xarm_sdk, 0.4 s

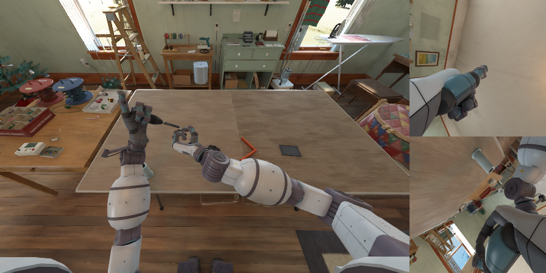R 597 96 1037, 98 13 14, -8 94 -32, 0, tips 24 51 132, 28 67 134, 9 56 78. L 497 181 1218, -29 -64 71, -91 -4 -42, 0, tips 87 -116 98, 31 -46 91, 7 -42 81. Base. Head 0 50. Camera 162 0 1491, 64 0 -77, 0 -100 0
right.set_servo_cartesian([597.3, 95.8, 1036.7, -66.8, 69.7, -60.5])
right.set_gripper_position(0)
right.move_thumb(24.2, 50.9, 132.5)
right.move_index(27.7, 66.6, 134.5)
right.move_middle(8.8, 56.3, 78.4)
left.set_servo_cartesian([497.2, 180.6, 1218.4, -30.3, -34.6, 111.1])
left.set_gripper_position(0)
left.move_thumb(87.2, -116.0, 97.8)
left.move_index(30.8, -45.8, 91.4)
left.move_middle(7.2, -42.0, 81.3)
base.move(0.0, 0.0, 0.0)
head.move(0.0, 50.1)

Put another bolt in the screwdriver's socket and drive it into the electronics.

right.set_servo_cartesian([594.3, 99.8, 1041.6, -67.2, 69.9, -60.8])
right.move_thumb(25.2, 54.8, 130.5)
right.move_index(28.7, 63.9, 133.5)
right.move_middle(8.9, 56.3, 78.3)
left.set_servo_cartesian([497.0, 180.1, 1219.3, -30.7, -34.7, 111.4])
left.move_thumb(83.3, -118.0, 98.2)
left.move_index(31.6, -46.8, 87.3)
left.move_middle(7.0, -44.0, 76.9)
base.move(0.1, 0.1, 0.0)
head.move(0.1, 50.2)
